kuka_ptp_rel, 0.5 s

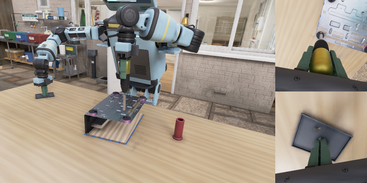R joints 107 70 -121 94 -94 56 111, 427 -477 15, 0 0 -100, -100 -7 0, 2. L joints 114 35 -77 79 -91 104 -33, 576 238 306, 1 0 -100, -97 -23 -1, 36. Torso joints 448. Base. Camera 1147 571 480, -84 -41 -35, -45 89 5

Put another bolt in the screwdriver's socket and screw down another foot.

R: PTP_REL {A1 1.01, A2 0.75, A3 0.42, A4 0.97, A5 -0.06, A6 1.39, A7 0.08}
R: GRIP(9.7)
L: GRIP(0.3)
